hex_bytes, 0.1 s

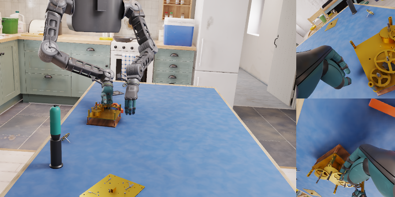R -198 498 1545, 15 0 -99, 3 100 1, 0, tips 14 41 124, 23 52 125, 6 53 125, -10 43 56. L -70 511 1481, 0 100 0, 1 0 100, 9, tips 15 -35 124, 21 -59 125, 4 -59 126, -12 -60 122. Base. Camera 567, 2 28 96, 100 -6 0

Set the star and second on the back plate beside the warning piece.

80D8047FD7A9801823FFF800800800800800800800800800800800800800800800800800800E70800800800800800800800800800800800800800800800
